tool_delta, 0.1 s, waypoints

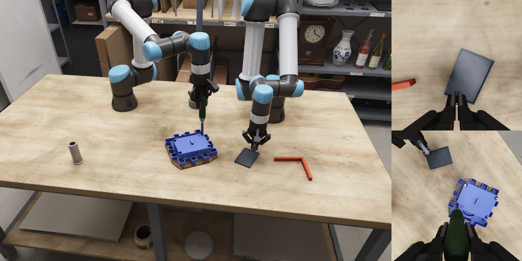R 25 676 1099, 4 100 -2, -74 2 -67, 30. L 264 857 1017, -1 100 1, -98 -1 20, 3. Camera 917, 0 60 80, 100 0 0

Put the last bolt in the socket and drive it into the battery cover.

R499500500500499500480 L500501490500500499497
